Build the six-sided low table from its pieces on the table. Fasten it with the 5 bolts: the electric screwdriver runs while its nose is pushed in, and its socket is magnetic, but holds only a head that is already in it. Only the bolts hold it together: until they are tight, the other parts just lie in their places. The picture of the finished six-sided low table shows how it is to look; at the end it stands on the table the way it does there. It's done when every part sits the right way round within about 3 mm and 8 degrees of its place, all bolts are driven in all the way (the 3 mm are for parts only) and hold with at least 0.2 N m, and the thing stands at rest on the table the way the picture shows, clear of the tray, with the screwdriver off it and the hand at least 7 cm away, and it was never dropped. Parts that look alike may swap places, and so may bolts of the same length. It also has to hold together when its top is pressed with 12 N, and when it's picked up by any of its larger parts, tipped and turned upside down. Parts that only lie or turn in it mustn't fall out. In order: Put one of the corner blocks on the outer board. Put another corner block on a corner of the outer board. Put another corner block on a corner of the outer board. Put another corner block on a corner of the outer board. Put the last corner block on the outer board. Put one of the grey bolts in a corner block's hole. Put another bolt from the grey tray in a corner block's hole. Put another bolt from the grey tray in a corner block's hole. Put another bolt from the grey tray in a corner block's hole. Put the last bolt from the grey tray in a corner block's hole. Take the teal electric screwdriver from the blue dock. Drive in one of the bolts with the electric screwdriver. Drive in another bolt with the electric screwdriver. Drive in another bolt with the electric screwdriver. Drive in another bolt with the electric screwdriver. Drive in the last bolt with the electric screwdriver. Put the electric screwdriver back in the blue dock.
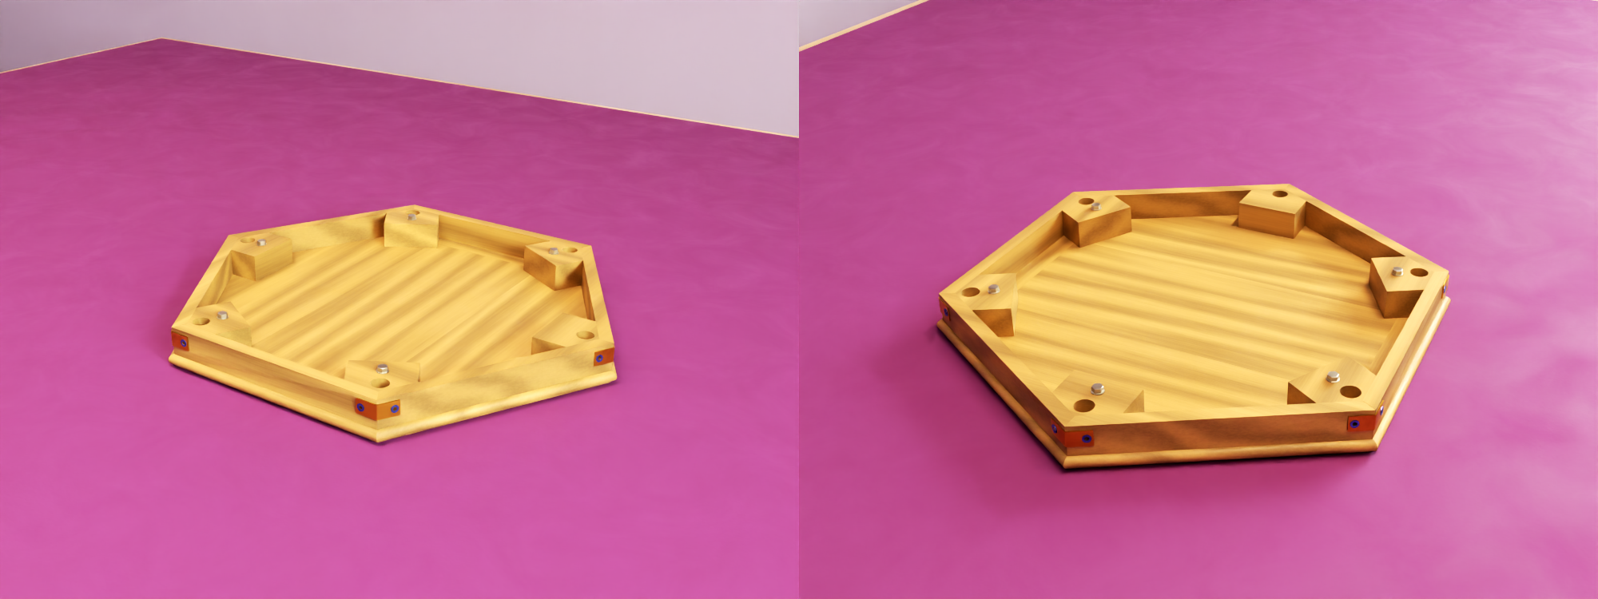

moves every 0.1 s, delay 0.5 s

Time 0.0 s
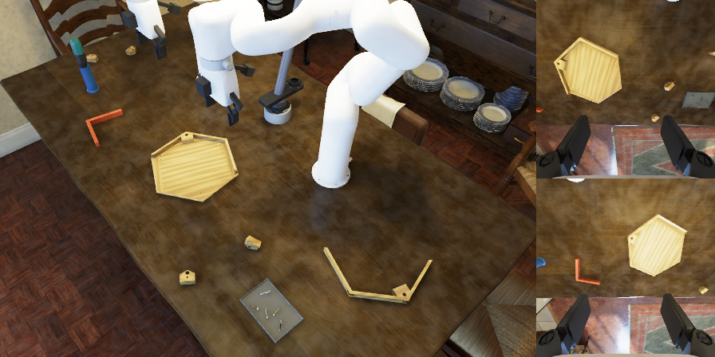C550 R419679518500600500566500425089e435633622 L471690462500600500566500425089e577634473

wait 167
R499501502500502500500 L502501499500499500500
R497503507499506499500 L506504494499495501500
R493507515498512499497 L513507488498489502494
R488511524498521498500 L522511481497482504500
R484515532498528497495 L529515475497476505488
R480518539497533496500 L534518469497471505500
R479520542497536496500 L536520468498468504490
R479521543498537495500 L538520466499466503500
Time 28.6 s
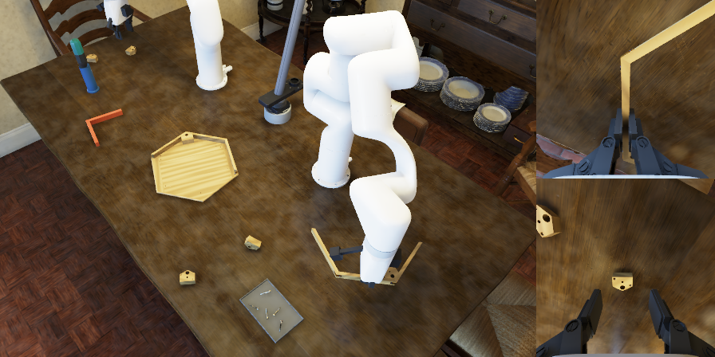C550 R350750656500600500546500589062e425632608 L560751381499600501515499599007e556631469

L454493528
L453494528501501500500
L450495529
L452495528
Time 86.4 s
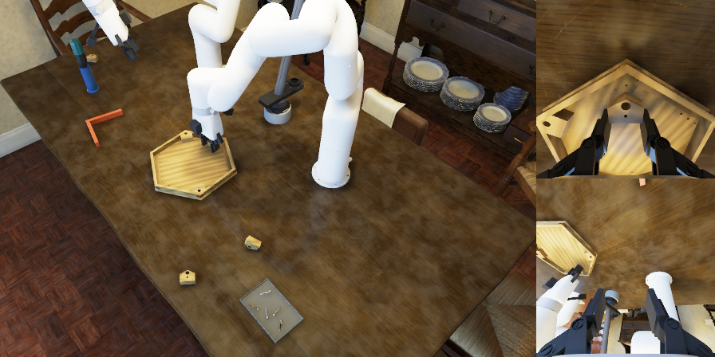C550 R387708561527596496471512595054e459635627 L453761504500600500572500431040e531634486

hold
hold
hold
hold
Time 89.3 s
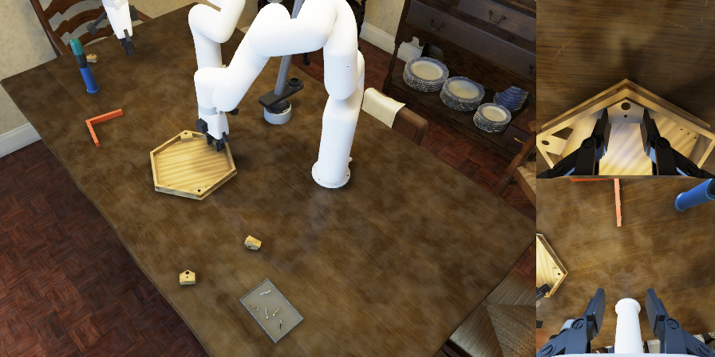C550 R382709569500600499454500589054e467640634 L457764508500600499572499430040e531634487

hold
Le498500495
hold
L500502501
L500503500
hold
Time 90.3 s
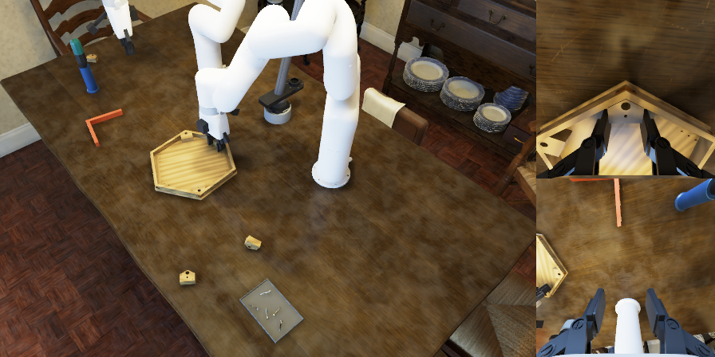C550 R382709569500600499454500589054e467640634 L457765508500600499572500431040e530634486

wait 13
L500503500500500500514
L500503500500500500507
hold
L500502500
hold
hold
hold
hold
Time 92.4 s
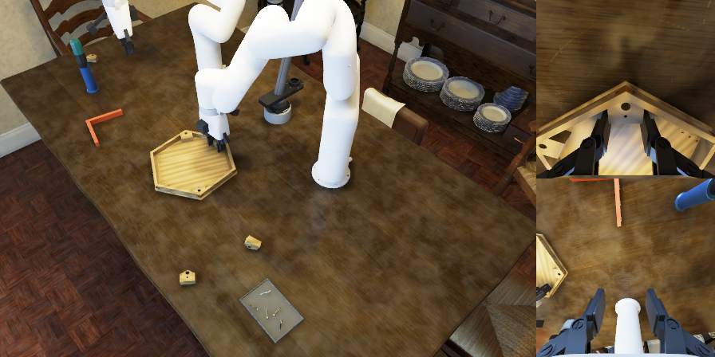C550 R382709569500600499454500589054e467640634 L457766508500600499572499430047e529634486

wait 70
L500495500
L499487499
L498475496500498500500
L497465490500496500500
L496466478501489500506
L496477462502478499500
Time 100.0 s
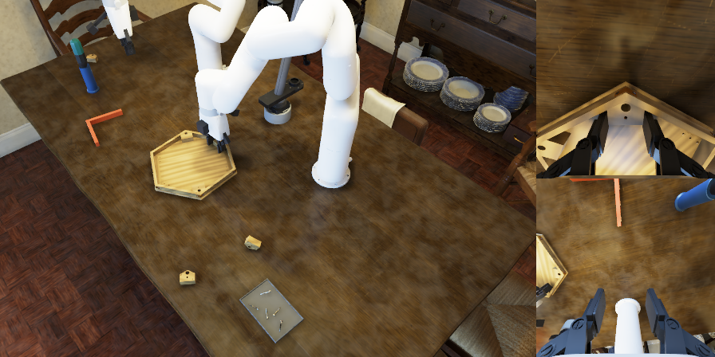C550 R382709569500600499454500589054e467640634 L457766508500600499572500430047e530634486

L498490449502470498504
L497493446502469498500
L498495447501469498500
L496495446501468499500
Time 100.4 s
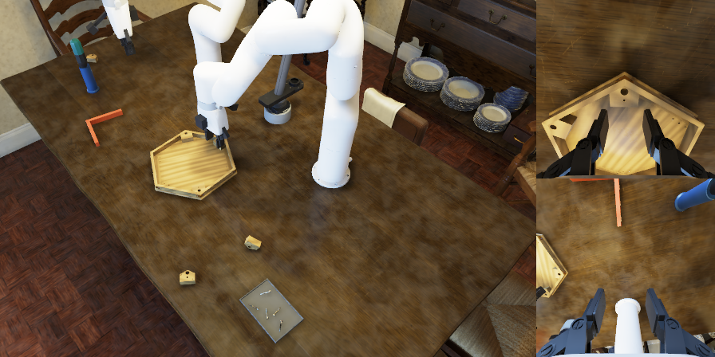C550 R382709569500600499454501589054e467640634 L456756506499600499574500432047e537632485

L497497445501468499504
L497498445501469499500
L497499446500470499505
L496499447500470498500
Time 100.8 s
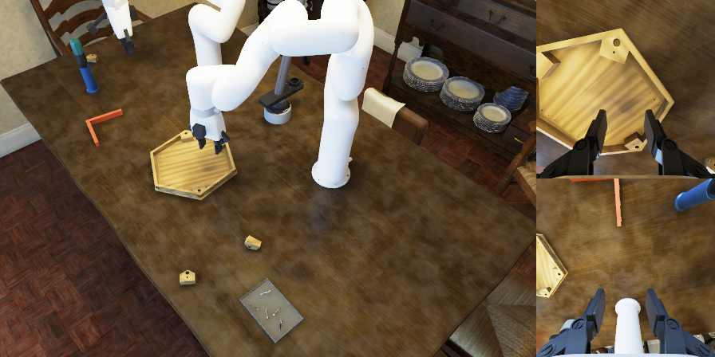C550 R382709569500600499454501589054e467640634 L455749485501600502595500469051e543631481

L496498448500470499500
L496498446500470499500
L497499446500470499504
L496500447499470499500
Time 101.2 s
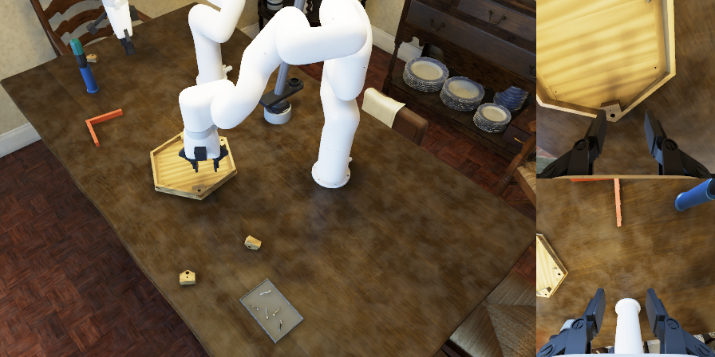C550 R382709569500600499454500589054e467640634 L454748462501600504599499515053e541631478

L497499447499470499500
L497498447499470499500
L496496447498471499500
L496497447498471499500
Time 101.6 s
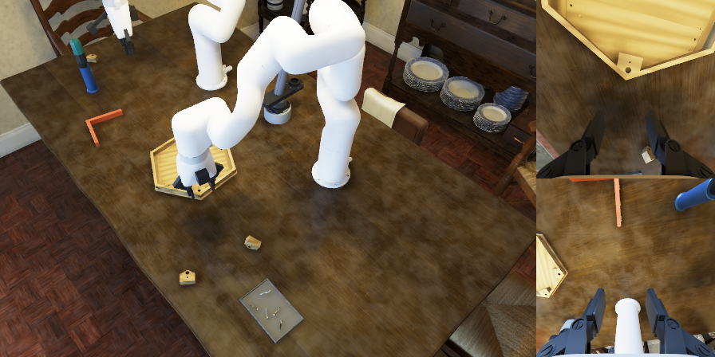C550 R382709569500600499454500589054e467640634 L453747439501600505582497557057e534633473

L497496446498471499505
L497494445498471500500
L496496452498474500500
L497502457498477500500
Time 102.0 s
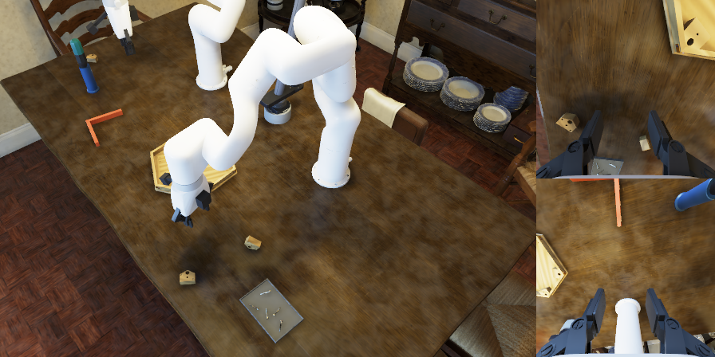C550 R382709569500600499454500589054e467640634 L451747417500600504550497587060e526636468

L498509469499483500500
L499514484499492500497
L498513497
L499508501
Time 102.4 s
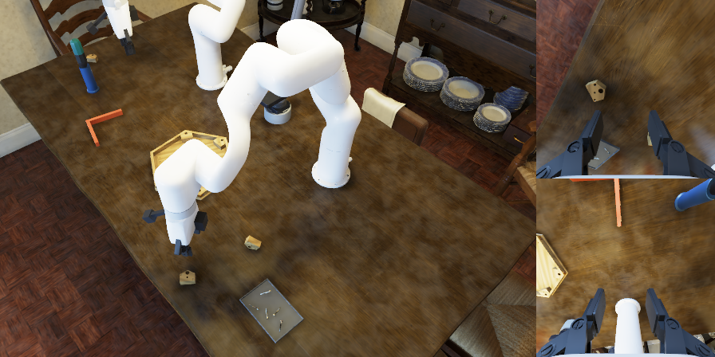C550 R382709569500600499454500589054e467640634 L450745394500600501510499600066e518642461

hold
hold
hold
hold
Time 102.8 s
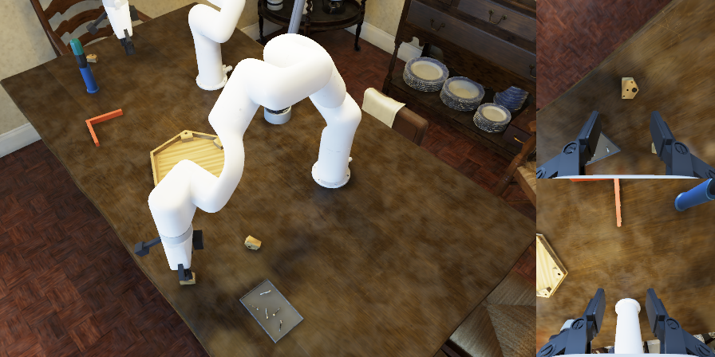C550 R382709569500600499454500589054e467640634 L450748383500600500489500599065e514646457

hold
hold
hold
hold
hold
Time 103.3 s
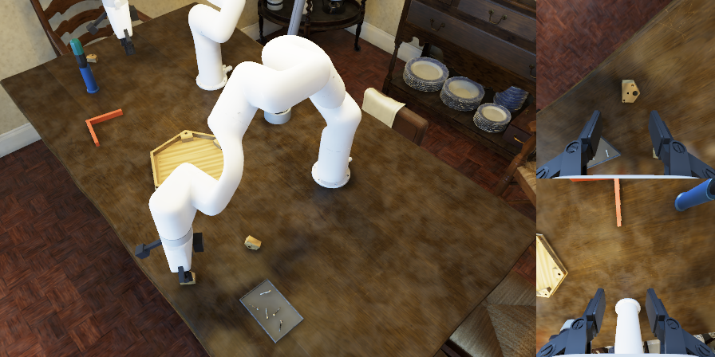C550 R382709569500600499454500589054e467640634 L449750383500600500490500599062e513647457

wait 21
L499503501500500500493
L497512504
L495523506500500500492
L495533506500501500500
L496534503
L499530502
L499520500
L500509499
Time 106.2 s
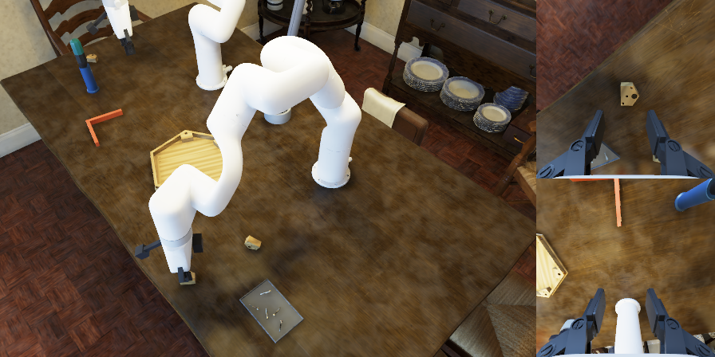C550 R382709569500600499454500589054e467640634 L448755385501600500490500599054e511648457

hold
L500499500
L501501501500500500468
hold
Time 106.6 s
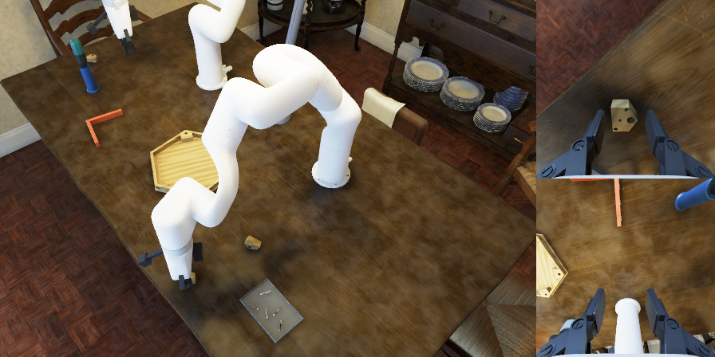C550 R382709569500600499454500589054e467640634 L447767385500600500491500600054e507653454

hold
hold
hold
hold
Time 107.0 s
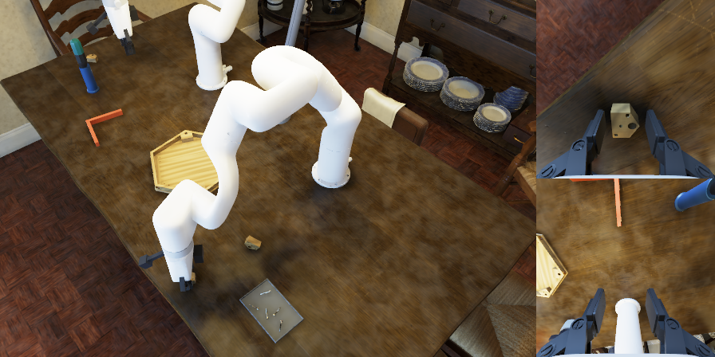C550 R382709569500600499454500589054e467640634 L447768385500600500491500600054e507653454

hold
hold
hold
hold
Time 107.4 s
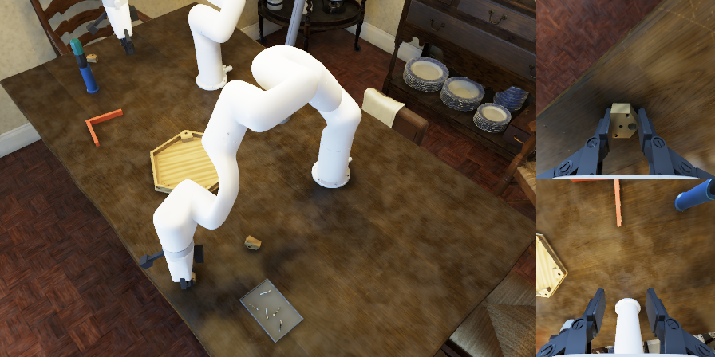C550 R382709569500600499454500589054e467640634 L447768386500600500491500600033e507653454

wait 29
R501499499 L500497500
R505496493498501499500 L500490500
R510492485496502498504 L499479501501499500500
R517486476493502496500 L500468506504496499500
R523482469490502495500 L501461515508492498500
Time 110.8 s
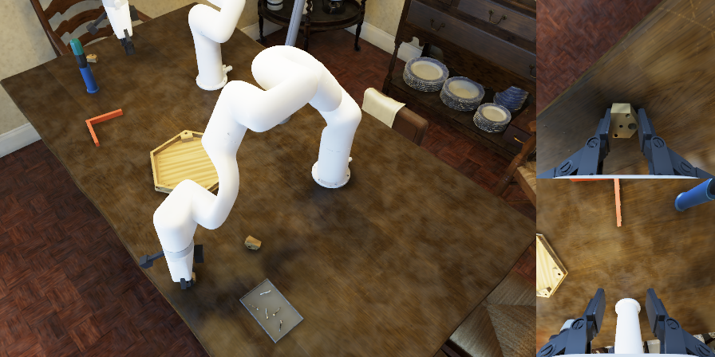C550 R382709569500600499454500589054e467640634 L447768385500600500491500600032e507653454

R527478463488503494500 L502463529516485497500
R529477461488503494505 L503470542523479494500
R530476460488503494505 L504475549527477492500
R530475460487504494500 L502472552529477491500
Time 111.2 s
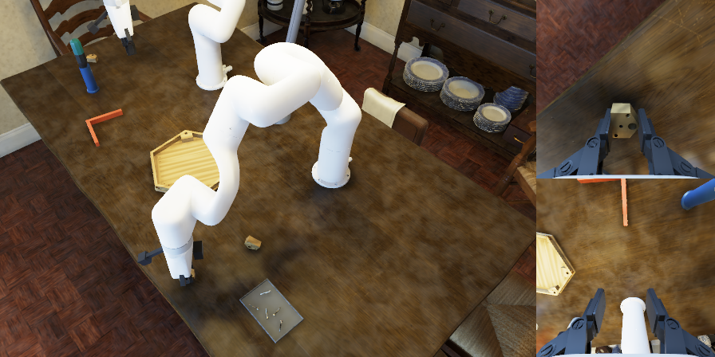C550 R386706563503600494456507590054e467640635 L447760387500600502488498599032e510650456

R530476460486503495500 L502471551530478490500
R531476460486503495500 L501471551531479489500
R531477460486503494500e495503509 L500470551532480488500
R529476460486503495503 L500470551533481487500
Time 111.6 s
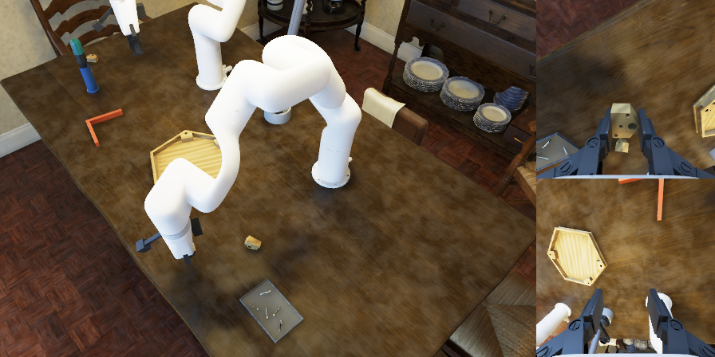C550 R398697547510597477461525589059e467642638 L448746402503595530461474588032e514646457

R529475461486503495500 L499469550534483487500
R529475461486503495500 L499469548534485486500
R529475461486503495500 L498470548535487486500
R528478461487503496495 L497469548535489486500
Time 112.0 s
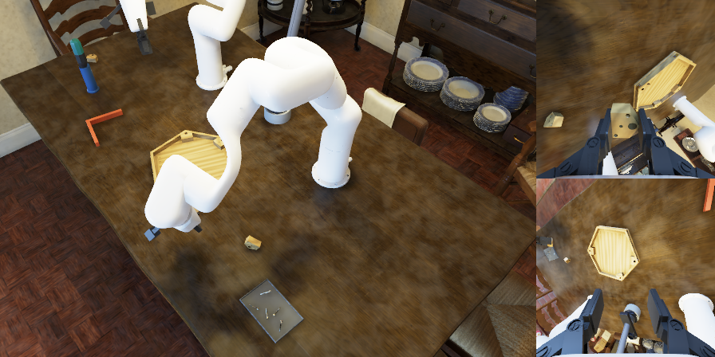C550 R411687531515590459468544584059e466643641 L449734424500575567432451555032e515647454

R525487461488503497500 L497468547536491486500e498502500
R520500464491503497500 L495466547537493487500
R514509473495501498507 L494466547537494487500
R507510483 L493466546538496488500
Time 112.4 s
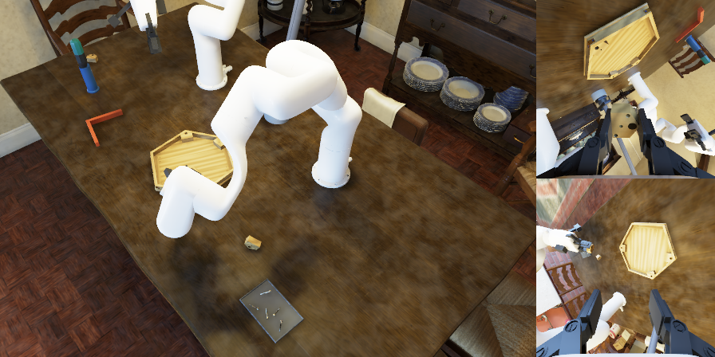C550 R423676515519579442475561575062e464643642 L448721444493537593415450514032e516647451

R502507492 L492465546538498490500
L492468543536499492500
L492471539533500494500
R499501500 L493475534528501496500
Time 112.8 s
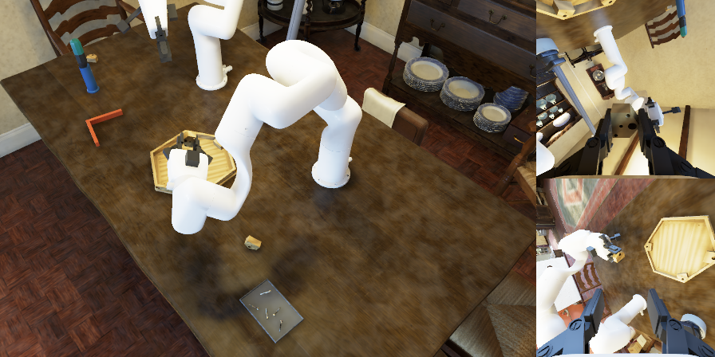C550 R432674501520571433480570569058e462641639 L446709461486496599407466486032e516647452

L495482524521501497500
L497489515514500498500
L499495507
L500498503502500500500
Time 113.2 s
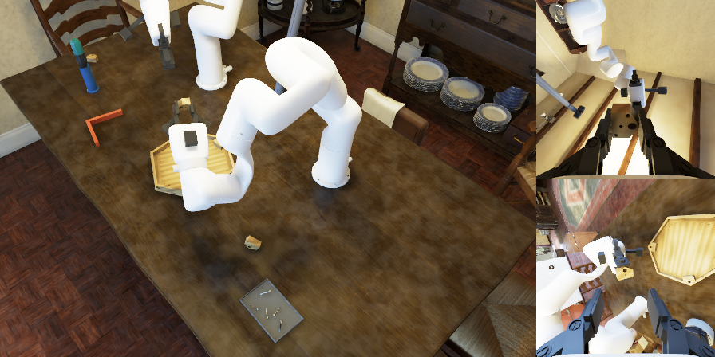C550 R433676498521571432480571568058e460639637 L442693482481445582404492472032e513648454

hold
hold
L500501500
hold
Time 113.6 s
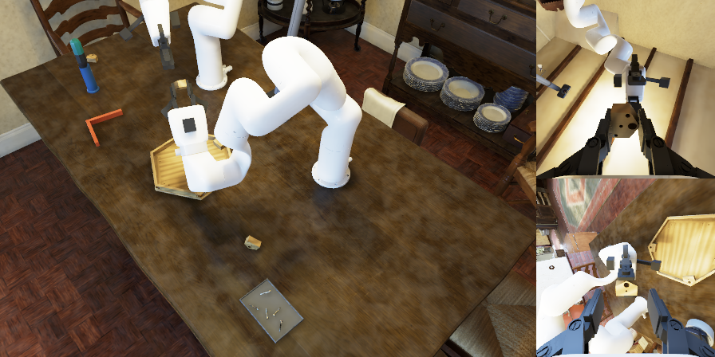C550 R433676498520571432480571568058e460639637 L441687489480430568404500472032e511648456

hold
hold
hold
hold
hold
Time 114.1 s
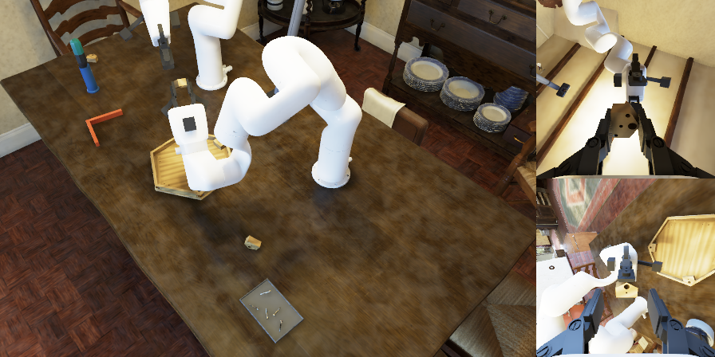C550 R433676498520571432480571568058e460639637 L441688489480429568404500472032e511649456

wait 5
R501500500
R507503500499501500500
R514506499
R521510498
R523513496500501501500
R521516492
R513515490
R506513489
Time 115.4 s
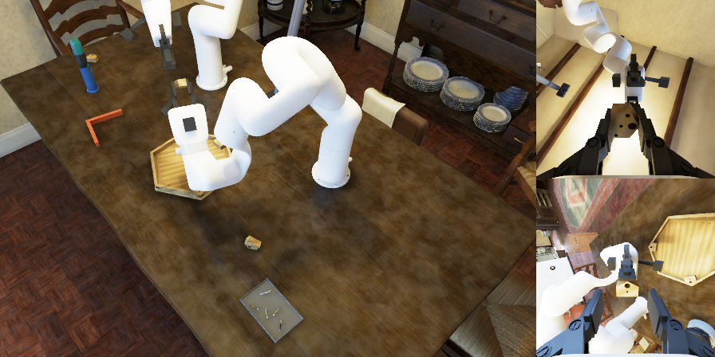C550 R435677498520570432481571567058e460640638 L441688489480430568404500472032e511649456

R504510491
R501505495
hold
hold
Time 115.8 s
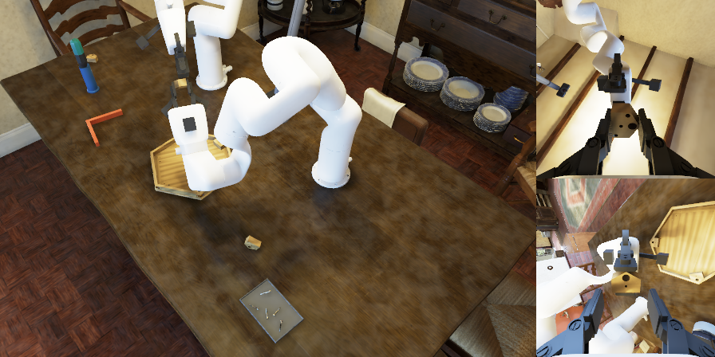C550 R443682496519570431481571568058e461640638 L441688489480430568404500472032e511649456

R500500500500500500470
hold
hold
hold
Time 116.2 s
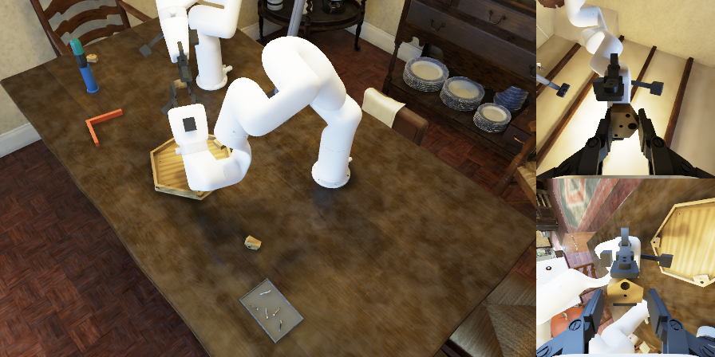C550 R445686493519570431480571568058e460638635 L441688489480430568404500472032e511649456

hold
hold
hold
hold
hold
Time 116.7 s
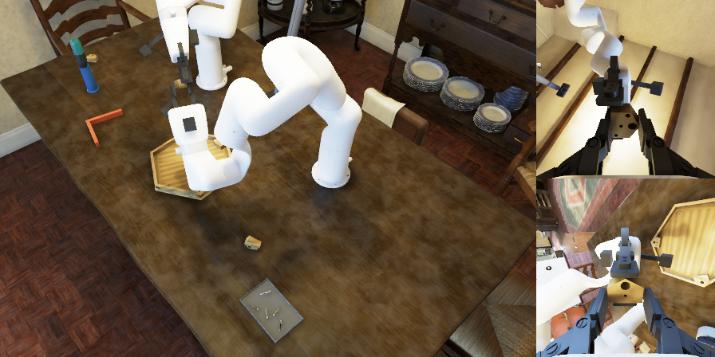C550 R445686493519570431480571568040e460638635 L441688489480430568404500472032e511649456

hold
hold
hold
hold
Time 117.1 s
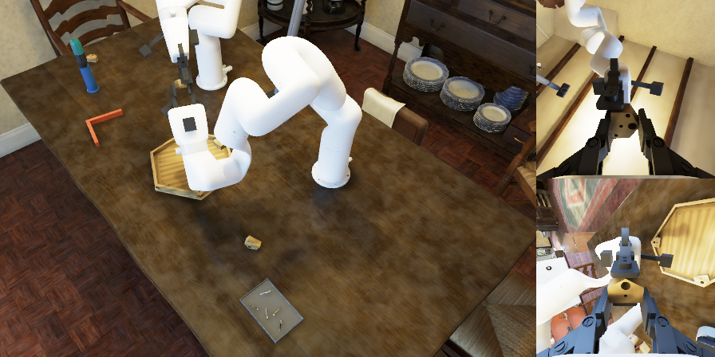C550 R445686493519570431480571568039e460638635 L441688489480430568404500472032e511649456

hold
L500500500500500500518
hold
hold
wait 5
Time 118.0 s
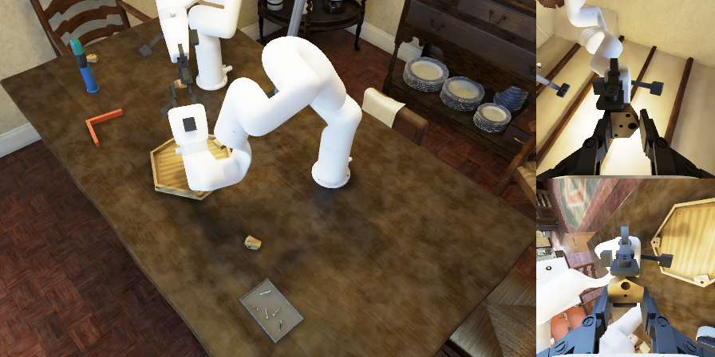C550 R445686493519570431480571568039e460638635 L441688489480430568404500472046e511649456

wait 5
R500498502 L501502497
R499495504 L502507493
R498493506 L503512488
R497493507 L504515486
R498495506 L504514486
L503513489
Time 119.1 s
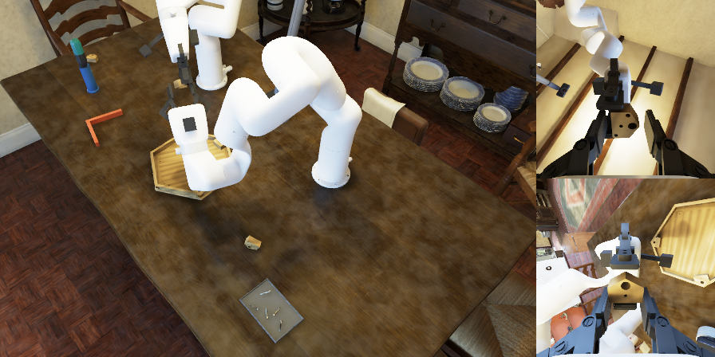C550 R445686493519570431480571568039e460638635 L441688489480430568404500472051e511649456

L502508493
hold
L500500499
hold
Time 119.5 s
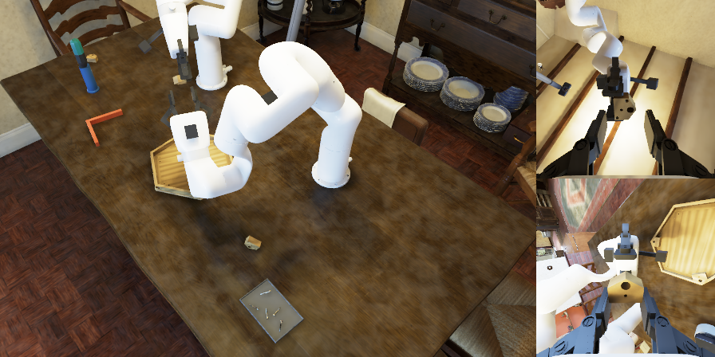C550 R444683495519570431480571567039e461640638 L442693484480430568404500472051e509652452

hold
hold
hold
hold
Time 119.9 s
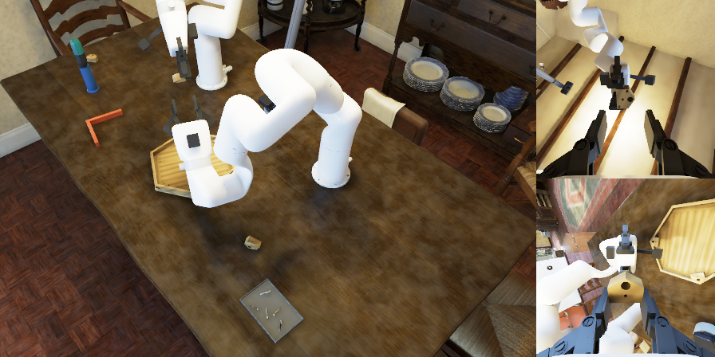C550 R444683496519570431480571568039e461640638 L443696482480430568404500472051e508654450

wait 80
R499504500501501500500 L502502497497501500500
R496511499503502500500 L505505492492501499500
R492522499507504500500 L510510484483502498505
R488534499511507500500 L515516477474503497500e514486504
R485543499514509500500 L519519470467504497500
R483548499515510500500 L521522468464505497500
R482548499516510500500 L522524465462505498500
R482550499517510500500 L524525463461504498500
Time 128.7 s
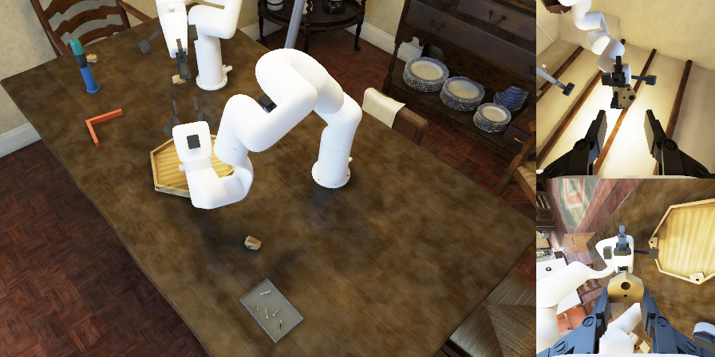C550 R443686495517572433482569570039e461639635 L445697480480435573404499473051e510652450

R481549499516510500500 L525525461460504498504
R482548499516510501500 L524526461461504498500
R482552500517510501500 L525526457460504499500
R483551499516510501500 L527527457460504498500
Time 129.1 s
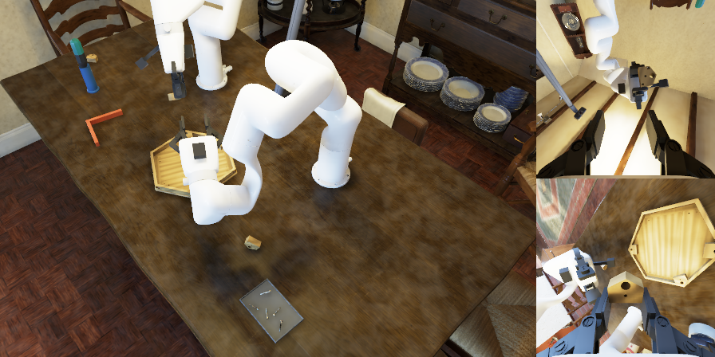C550 R436704495510585448492553584039e461634623 L453706468483476595402493480056e518645453

R483550499516510501500 L528527457460505498505
R483548499516510501500 L527526455461505498500
R485546499513509501500 L527526455462505498500
R489545500510507500500 L526526455462506498500
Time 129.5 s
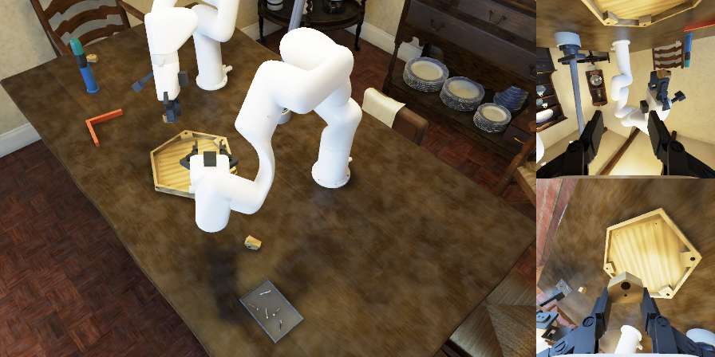C550 R428725495504595469505530595039e454630604 L463717451487530594401488490060e527638459

R494537500506504500500 L525525456464507498500
R498527500 L524523458466508499500
R499517499 L523523460468508499505
L520524466473507500500
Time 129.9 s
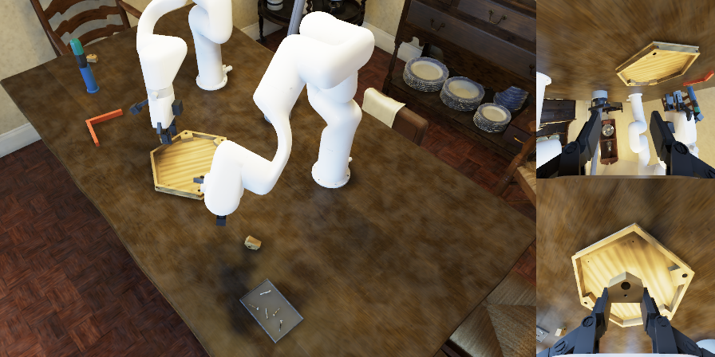C550 R421746494500600492519508598039e435633586 L475728432493575565401489503065e539633467

R500501500 L513524477481506500500
L507523488489503500496
L501517498
hold
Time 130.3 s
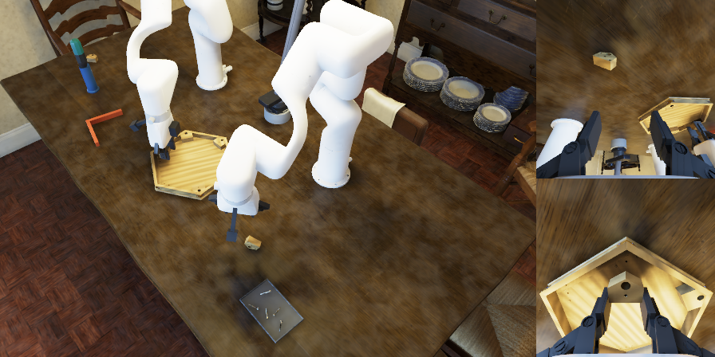C550 R419761494500600500524500597039e427637577 L486738413499597523401496516065e549630473

L499502500
hold
hold
hold
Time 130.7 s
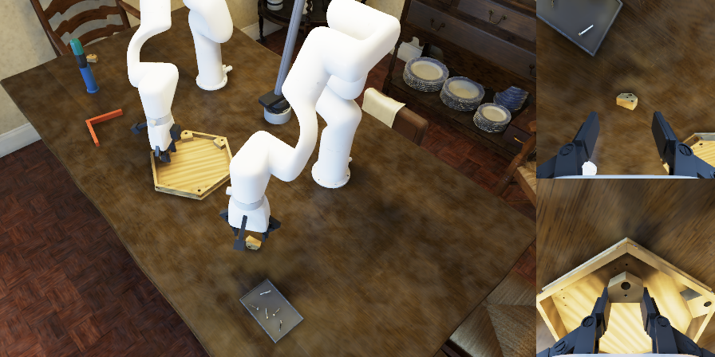C550 R419762494500600500524500597039e427637577 L490746405500600501403500523069e549630473

hold
hold
hold
hold
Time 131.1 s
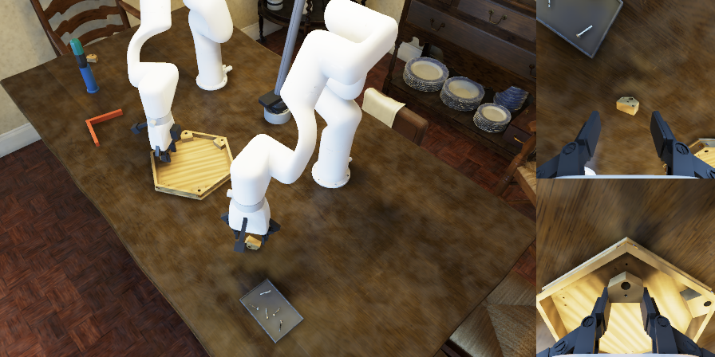C550 R419762494500600500524500597039e427637577 L491748405500600500403500523066e548630472

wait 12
R499501501
R494503502
R489505504501500501500
R487505504
R490504503
R493503502
R495502502
R496501501
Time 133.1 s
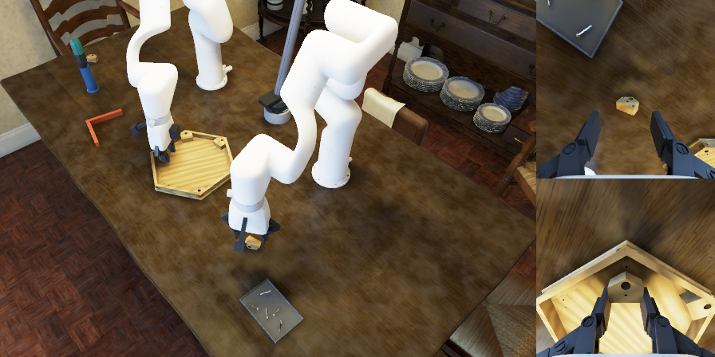C550 R417763495499600500524500597039e426638577 L491748405500600500403500523066e549630472

R496501501
R498502500
R498502501
R498502501
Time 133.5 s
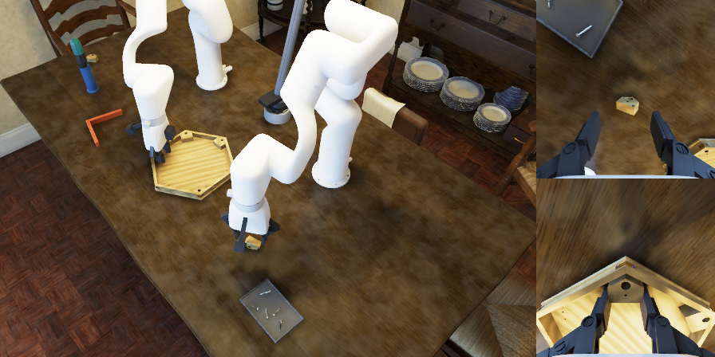C550 R413764496499600500524500597039e425638576 L491748405500600500403500523066e549630472

hold
hold
hold
Re509499497
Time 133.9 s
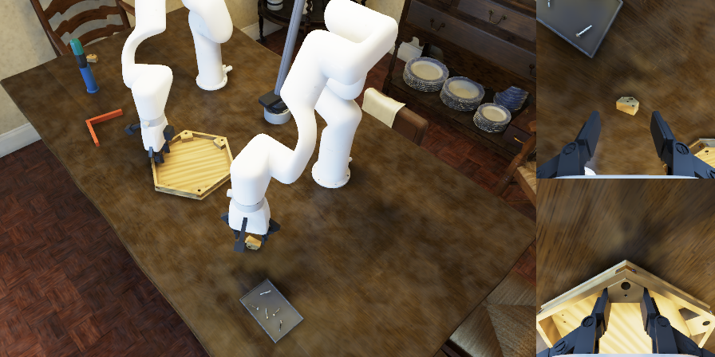C550 R413765496499600500524500597039e425638576 L491748405500600500403500523066e549630472

hold
R499501500
R500502500
hold
R501503500
hold
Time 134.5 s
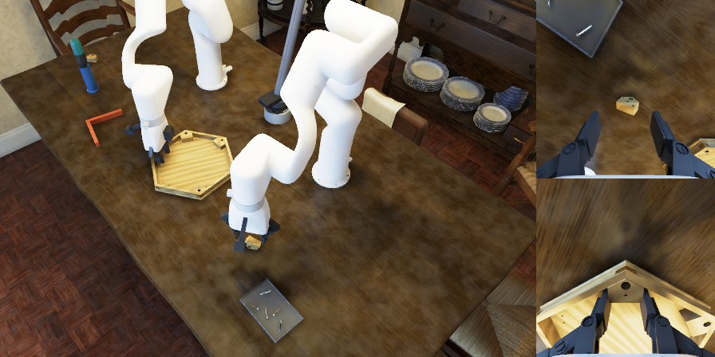C550 R413765496499600501524500597039e426638575 L491748405500600500403500523066e549630472

hold
hold
hold
hold
